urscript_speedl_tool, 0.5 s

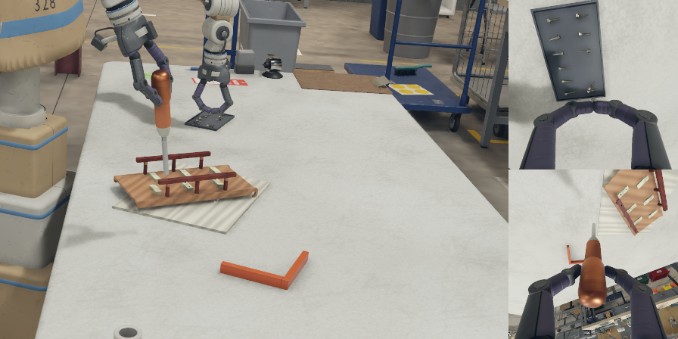R -130 438 1486, 45 89 8, 28 -22 93, 29, tips 0 -24 145, 0 22 145. L -54 697 2199, 0 100 1, 92 0 -39, 0, tips 0 8 128, 0 -6 129. Base. Camera 739, 3 36 93, 100 -9 0

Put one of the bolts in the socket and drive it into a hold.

speedl(in_tool([0.061, 0.173, 0.042, -0.31, -0.02, -0.10]), a=5) # right
rq_move(227) # right
set_thumb([0.000, 0.000, 0.000]) # right
set_index([0.000, 0.000, 0.000]) # right
speedl(in_tool([-0.073, 0.016, -0.008, 0.00, 0.00, -1.76]), a=5) # left
rq_move(255) # left
set_thumb([0.000, 0.000, 0.000]) # left
set_index([0.000, 0.000, 0.000]) # left
set_base([0.000, 0.000, 0.000])
